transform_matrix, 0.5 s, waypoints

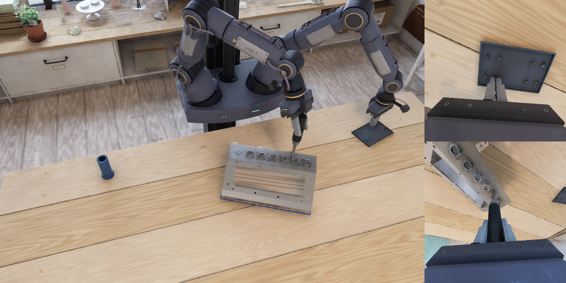R 515 72 264, 32 19 -93, -51 86 0, 28. L 358 526 15, 0 0 -100, 34 -94 0, 2. Base. Camera 1204 -411 1092, -64 17 -75, 27 96 -1
right matrix: -0.796 -0.514 0.321 0.515 -0.477 0.858 0.191 0.072 -0.373 -0.001 -0.928 0.264; gripper: 0.028
left matrix: 0.942 0.335 0.000 0.358 0.335 -0.942 -0.001 0.526 0.000 0.001 -1.000 0.015; gripper: 0.002
base: 0.000 0.000 0.000

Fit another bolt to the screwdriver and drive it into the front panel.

right matrix: -0.797 -0.514 0.318 0.515 -0.476 0.858 0.192 0.072 -0.371 0.001 -0.929 0.257; gripper: 0.000
left matrix: 0.942 0.336 0.000 0.358 0.336 -0.942 0.000 0.526 0.000 0.000 -1.000 0.014; gripper: 0.000
